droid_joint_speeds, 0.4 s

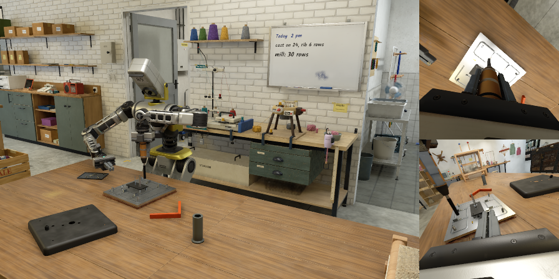R joints 50 39 -80 101 -23 8 -101, 457 41 100, 34 93 -14, 94 -34 1, 3. L joints 99 54 -91 121 98 -93 88, 368 195 180, 0 0 -100, -36 93 0, 36. Torso joints 347. Base. Camera 1592 1381 666, -82 -52 -24, -54 84 0

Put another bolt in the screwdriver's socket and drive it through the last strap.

[0.04, 0.01, -0.02, 0.03, 0.01, -0.02, 0.02, 1.00, 0.21, -0.68, 0.05, -0.62, 0.21, -0.11, 0.08, 1.00, -0.011, 0.000, 0.000, 0.000]
